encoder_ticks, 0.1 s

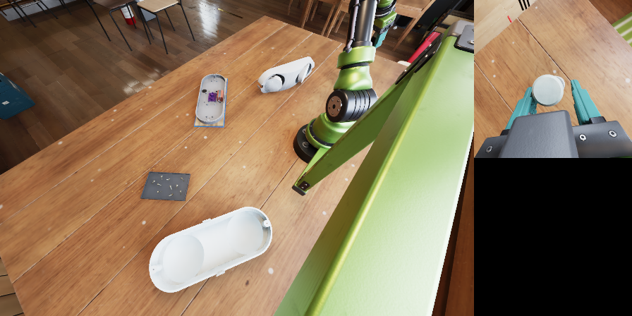R joints 43 44 -52 83 8 51 15, 70 -558 149, -24 -41 -88, -87 50 0, 56. Camera 21 451 527, 30 -36 -88, -77 -64 0
2534,2550,1461,2997,2138,2633,2222,56

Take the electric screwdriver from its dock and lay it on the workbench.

2549,2564,1473,2996,2152,2614,2221,57
